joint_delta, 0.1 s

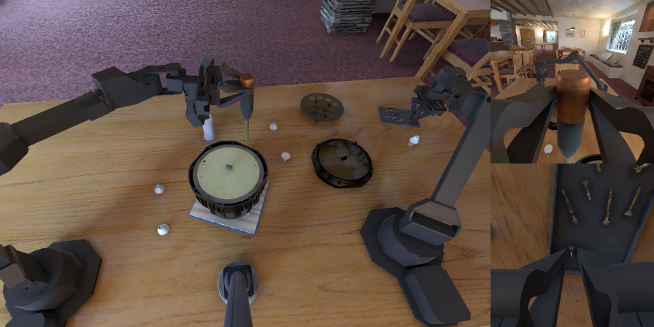R joints -32 47 56 0 78 63, 525 -765 21, -1 1 -100, 99 -10 -1, 12. L joints 49 15 80 89 47 87, 326 -58 362, -10 -99 -7, -99 10 -1, 31. Head -6 54. Camera -87 -8 659, 58 -6 -81, -11 -99 0

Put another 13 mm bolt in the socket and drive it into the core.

R498503500500493499500 L512526443453464569495
